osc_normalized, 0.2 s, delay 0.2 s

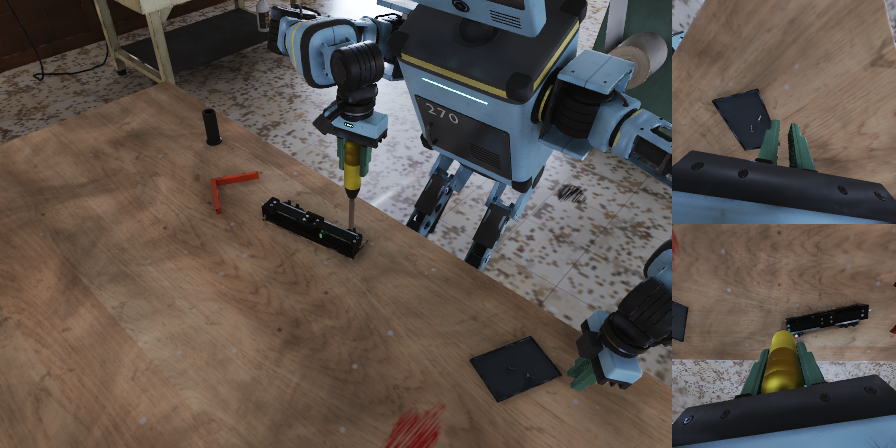R 499 -13 290, -1 0 -100, 21 -98 0, 35. L 490 502 89, 12 -16 -98, 80 59 0, 14. Base. Camera 1111 494 879, -54 -49 -68, -67 74 1

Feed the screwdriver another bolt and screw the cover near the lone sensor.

[0.032, 0.094, -0.012, -0.003, -0.001, 0.045, 0.54, -0.002, -0.038, -0.028, -0.022, -0.040, 0.463, 0.75, 0.000, 0.000, 0.000]
